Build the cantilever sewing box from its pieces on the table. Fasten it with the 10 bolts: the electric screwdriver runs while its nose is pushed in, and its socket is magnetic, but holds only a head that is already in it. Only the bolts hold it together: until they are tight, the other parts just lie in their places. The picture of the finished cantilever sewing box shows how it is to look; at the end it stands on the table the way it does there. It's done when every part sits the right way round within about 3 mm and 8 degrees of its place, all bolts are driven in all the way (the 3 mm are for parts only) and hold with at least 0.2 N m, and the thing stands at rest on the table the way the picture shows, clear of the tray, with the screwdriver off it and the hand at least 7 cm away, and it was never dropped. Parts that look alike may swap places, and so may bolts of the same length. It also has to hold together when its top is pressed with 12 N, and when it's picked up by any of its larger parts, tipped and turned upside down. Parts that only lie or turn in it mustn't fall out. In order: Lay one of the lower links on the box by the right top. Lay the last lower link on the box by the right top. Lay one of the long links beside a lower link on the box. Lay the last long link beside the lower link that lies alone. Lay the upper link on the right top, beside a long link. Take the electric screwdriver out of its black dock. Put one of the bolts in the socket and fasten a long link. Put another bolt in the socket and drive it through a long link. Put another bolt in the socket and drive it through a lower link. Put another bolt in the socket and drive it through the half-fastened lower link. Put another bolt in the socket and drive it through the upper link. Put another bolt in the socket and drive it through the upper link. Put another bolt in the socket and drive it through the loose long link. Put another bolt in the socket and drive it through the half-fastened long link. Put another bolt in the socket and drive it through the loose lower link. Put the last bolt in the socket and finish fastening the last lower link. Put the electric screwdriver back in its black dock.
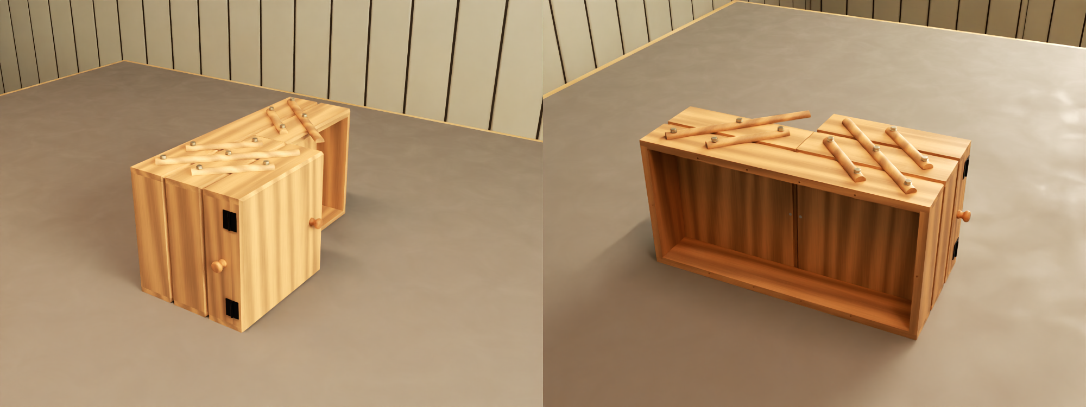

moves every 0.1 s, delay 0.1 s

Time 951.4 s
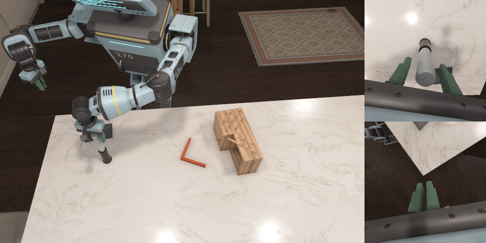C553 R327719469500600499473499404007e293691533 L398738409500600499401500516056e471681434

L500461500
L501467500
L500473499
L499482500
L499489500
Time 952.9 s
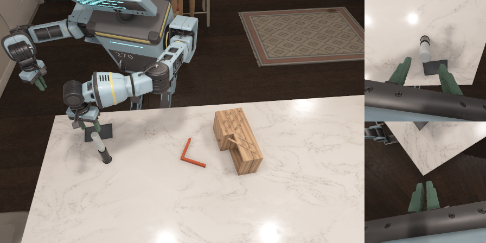C553 R327719469500600499473499404007e293692533 L398719408500600500401500517056e470670435

done
